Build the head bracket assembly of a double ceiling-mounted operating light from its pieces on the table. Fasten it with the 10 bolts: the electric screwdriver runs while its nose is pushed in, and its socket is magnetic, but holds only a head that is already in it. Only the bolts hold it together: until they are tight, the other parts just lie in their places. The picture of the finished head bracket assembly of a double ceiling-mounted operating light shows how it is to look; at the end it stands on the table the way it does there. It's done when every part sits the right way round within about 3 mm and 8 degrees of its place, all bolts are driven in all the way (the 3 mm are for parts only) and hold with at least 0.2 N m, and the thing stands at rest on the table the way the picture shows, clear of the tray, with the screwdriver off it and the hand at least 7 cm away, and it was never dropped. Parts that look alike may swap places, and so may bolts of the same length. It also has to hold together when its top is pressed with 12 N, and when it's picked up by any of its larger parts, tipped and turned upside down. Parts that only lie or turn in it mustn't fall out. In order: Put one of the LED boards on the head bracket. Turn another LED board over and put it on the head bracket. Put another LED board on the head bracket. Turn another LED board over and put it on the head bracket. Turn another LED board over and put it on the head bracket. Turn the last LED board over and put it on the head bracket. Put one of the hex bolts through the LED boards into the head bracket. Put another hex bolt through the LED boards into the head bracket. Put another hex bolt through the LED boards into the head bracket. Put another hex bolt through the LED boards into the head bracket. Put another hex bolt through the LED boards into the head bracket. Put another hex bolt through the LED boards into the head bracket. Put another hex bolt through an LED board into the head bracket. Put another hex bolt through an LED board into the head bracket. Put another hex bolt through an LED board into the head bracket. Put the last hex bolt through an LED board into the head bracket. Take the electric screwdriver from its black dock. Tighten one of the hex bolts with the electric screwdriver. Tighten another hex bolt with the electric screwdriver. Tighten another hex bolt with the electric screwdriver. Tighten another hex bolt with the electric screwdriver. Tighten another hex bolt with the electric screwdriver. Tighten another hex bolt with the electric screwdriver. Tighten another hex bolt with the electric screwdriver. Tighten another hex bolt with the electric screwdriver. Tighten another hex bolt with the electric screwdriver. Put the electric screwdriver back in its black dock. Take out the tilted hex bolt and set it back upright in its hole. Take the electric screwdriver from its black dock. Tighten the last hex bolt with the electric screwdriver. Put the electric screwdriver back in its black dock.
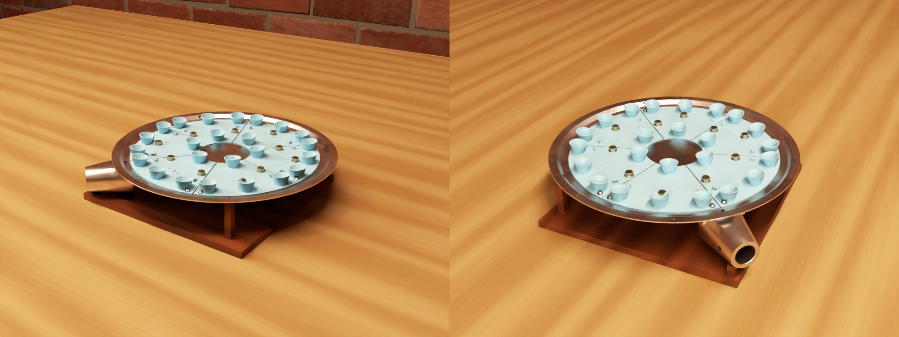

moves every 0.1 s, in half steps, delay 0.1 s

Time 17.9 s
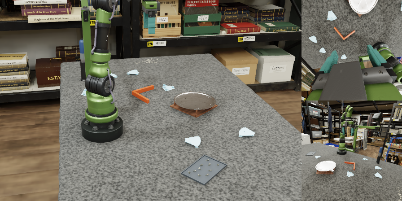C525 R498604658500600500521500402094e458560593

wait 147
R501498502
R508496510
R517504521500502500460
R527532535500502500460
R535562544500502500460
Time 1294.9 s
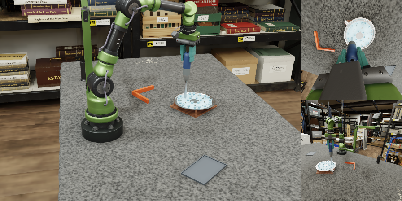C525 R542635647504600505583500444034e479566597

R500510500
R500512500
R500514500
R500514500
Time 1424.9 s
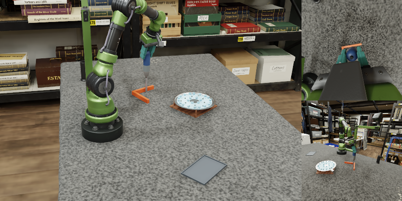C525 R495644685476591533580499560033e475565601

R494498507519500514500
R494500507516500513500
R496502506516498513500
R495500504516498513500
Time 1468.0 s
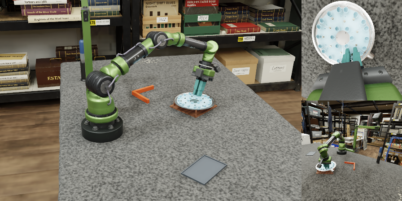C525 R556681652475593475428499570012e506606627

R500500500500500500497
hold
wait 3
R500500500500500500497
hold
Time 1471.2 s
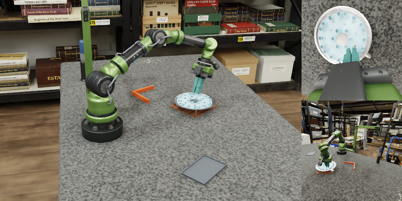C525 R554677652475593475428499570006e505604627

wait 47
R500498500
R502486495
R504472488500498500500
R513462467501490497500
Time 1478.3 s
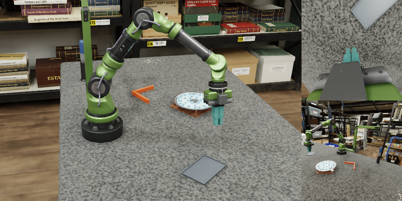C525 R562667554505599485405500468006e494572578

R464512409505466502500
R459514409506466504500
R457518407504466505500
R455526413504466505500
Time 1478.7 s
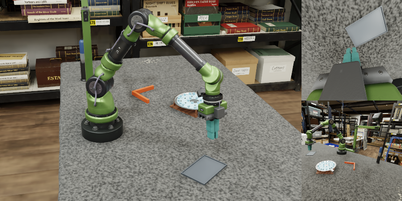C525 R555670534506599491416500445006e491572567

R455534419503466503500
R457544429503470503500
R461550440503474503500
R474548463501482504500
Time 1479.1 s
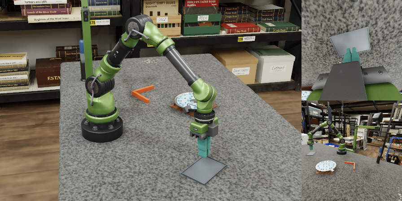C525 R545678516505600495432500427006e490575556

R487542484
R496528495
R497516499500500500500
R500512500
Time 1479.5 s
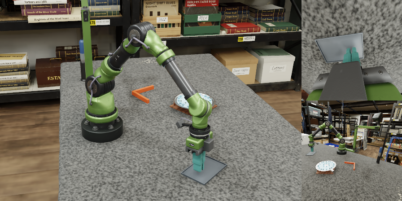C525 R541686511504600496438499421006e492579550

R500512500500500500514
R500506500500500500506
hold
R500500500
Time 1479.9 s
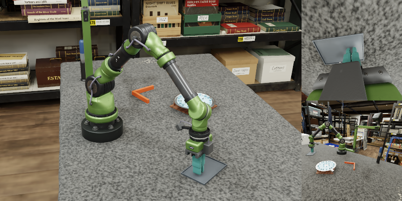C525 R541689511504600496439499421014e493580549

R500500500500500500497
R500500500500500500497
hold
hold
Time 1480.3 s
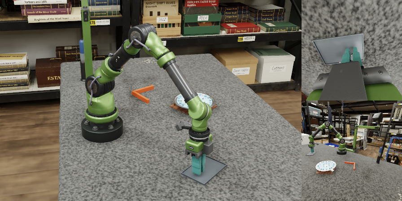C525 R541689511504600497439499421012e493580549

hold
R500500500500500500497
hold
hold
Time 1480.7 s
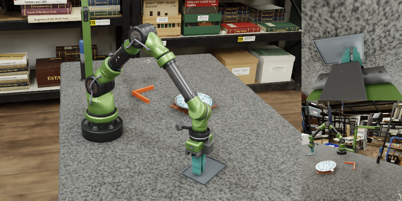C525 R541689511504600497439499421012e493580549

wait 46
R500496500
R500488500
R500480500499504498500
R500478500499514498500
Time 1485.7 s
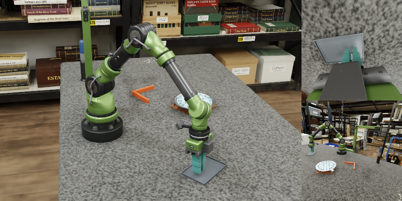C525 R541687511504600496438499421012e492580550

R497480499497528497500
R497484497494542496500
R497492497494550496500
R495496498493554494500
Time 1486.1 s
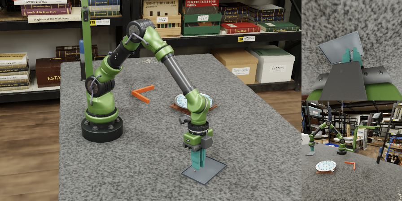C525 R540683511505600492421499439012e491577554

R495498498491554495500
R495502498492550497500
R496508500495542498500
R496514500496530500500
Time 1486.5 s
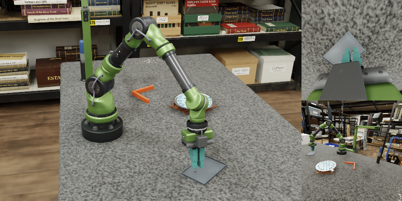C525 R539683510504599485404500473012e493576559

R498514501497516499500
R500508500498506501500
hold
R500500500500500500500
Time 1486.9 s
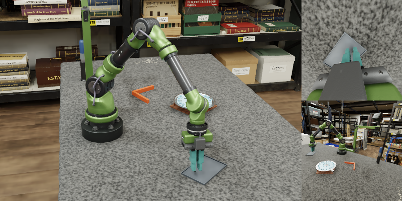C525 R539685510502598483401499484012e496577561

hold
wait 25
R500502500
R498510501500504500500
R498514501500506500500
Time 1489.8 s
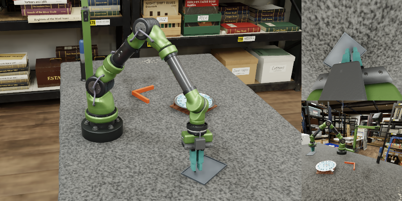C525 R539685510502598483401500484012e496577561

R500514500
R500510500
R500510500
R500508500
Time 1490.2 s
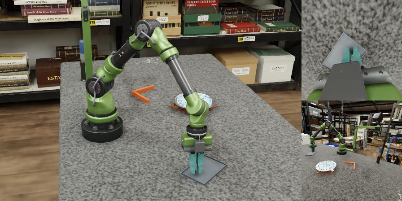C525 R539688510502598483401500486012e497579561

hold
hold
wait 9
R500502500
hold
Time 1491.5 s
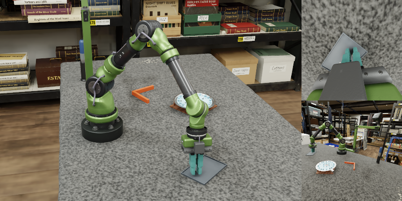C525 R539689510502598483401500486012e498579560

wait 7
R500500500500500500497
R500500500500500500507
hold
R500500500500500500507
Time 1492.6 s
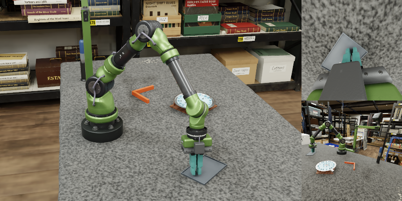C525 R539689510502598483401500486008e498579560

R500500500500500500507
R500500500500500500507
hold
R500500500500500500507
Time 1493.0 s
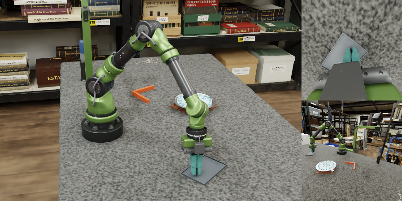C525 R539689510502598483401500486007e498579560

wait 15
R500488500
R503474501
R510460515500496500500
R522452534500492500500
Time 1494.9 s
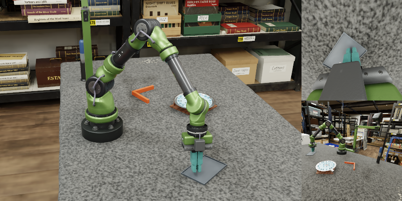C525 R539686511502598483401500486007e497578561

R535456557500486500500
R545466575500482500500
R546474589500482500500
R544480594500482500500
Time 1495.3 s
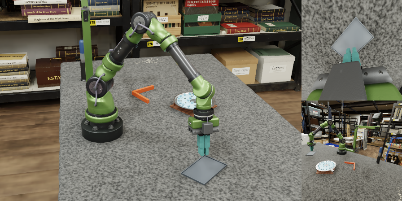C525 R547677524504598483403500475007e494574568

R542482595500480500500
R538482597502480499500
R535484598502480499500
R528490598500480500500
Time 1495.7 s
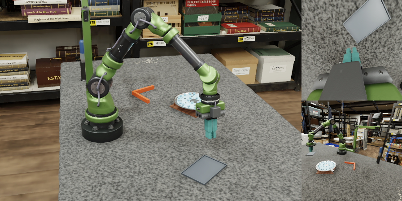C525 R556673545507598484408500461007e493572577

R524492598500480500500
R520492600501482502500
R516494601500482500500
R511496603500480500500
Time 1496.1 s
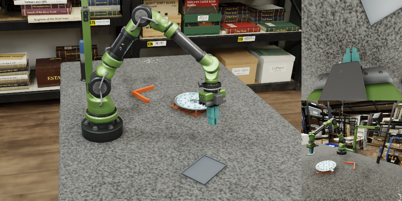C525 R561671567508598485414499449007e492571584

R507496605502480499500
R505496604502482499500
R498496604500482500500
R492498604500480500500
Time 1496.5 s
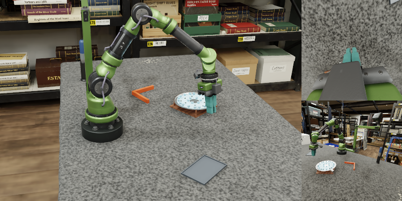C525 R562670590511598486423500437007e491571591

R487500604500480500500
R486500605501482502500
R482500600500482500500
R476502598502482499500
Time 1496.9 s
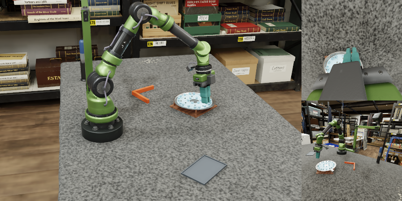C525 R560670612512598488433499426007e490572599

R471502595502482499500
R467500595500482500500
R462498595500480500500
R460498593500480500500
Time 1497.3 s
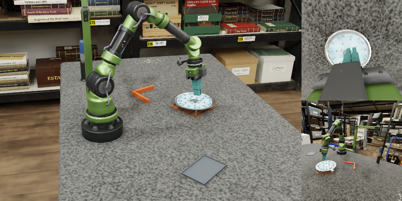C525 R553670633514598490444500417007e487572605

R454500591500482500500
R450500591501482502500
R448502592501482502500
R446506590500482500500
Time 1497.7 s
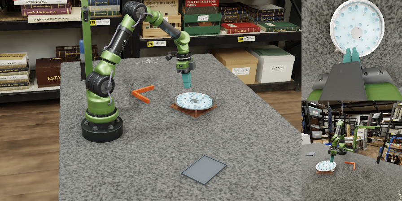C525 R543670653515599492456499410007e484574612

R442508587502482499500
R438510583502482499500
R437510579500480500500
R433512576500482500500
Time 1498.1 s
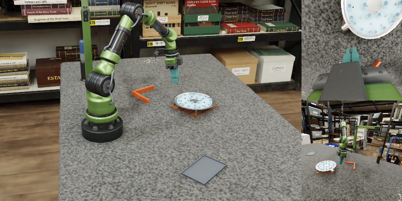C525 R530672672517598494469500405007e481576620

R427516572500482500500
R423522567500482500500
R431530560502484499500
R442538549503486501500
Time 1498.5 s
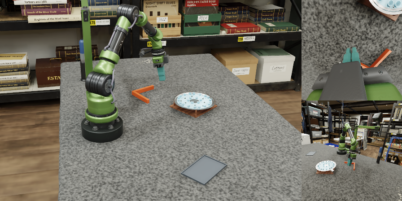C525 R514676687517598496482499402007e477579627

R461538533501490502500
R481534516
R493520505
hold
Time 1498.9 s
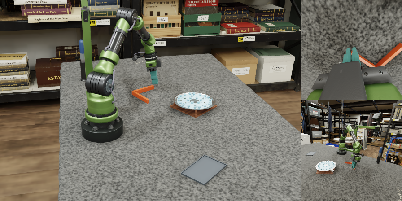C525 R507683693517599498488500401007e475584633

hold
hold
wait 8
R503504501499500498500
R504508500500502494500
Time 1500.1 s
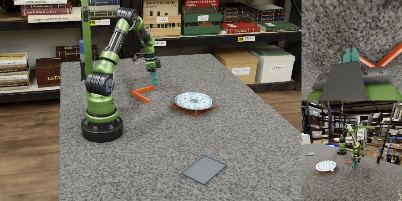C525 R507684693517599498487500401007e475584634

R504508500500502494500
R502506499499500496500
R500502500499500498500
hold
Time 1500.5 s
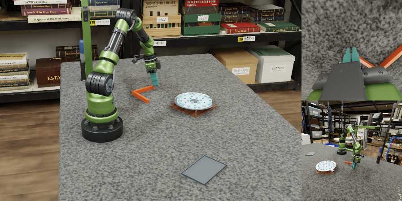C525 R508685693520598497487500401007e474585635

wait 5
R500500500500500500514
R500500500500500500503
hold
R500500500500500500497
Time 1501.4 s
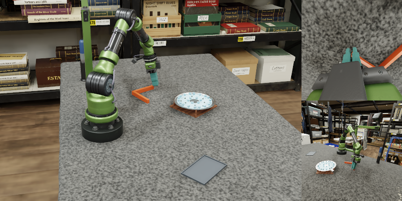C525 R508685693521598497487500401016e474585635

R500500500500500500497
hold
hold
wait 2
R500500500500500500504
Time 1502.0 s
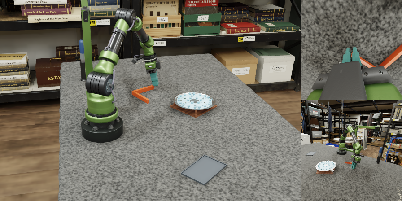C525 R508685693521598497487500401009e474585635

hold
hold
hold
R500500500500500500497
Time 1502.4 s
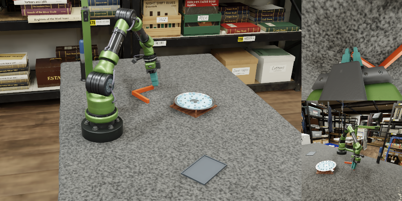C525 R508685693521598497487500401013e474585635

hold
hold
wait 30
R500494500501500502500
R502488499500500506503
